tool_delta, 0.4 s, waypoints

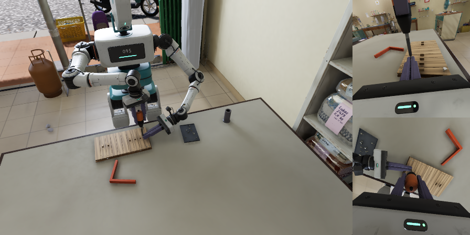R -207 808 900, 0 100 0, -84 0 -54, 38. L -197 945 906, -85 25 -47, -49 0 87, 2. Base. Camera 1761, -1 66 75, 100 2 0

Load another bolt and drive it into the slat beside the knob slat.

R500500502500500500490 L502500500500501500499
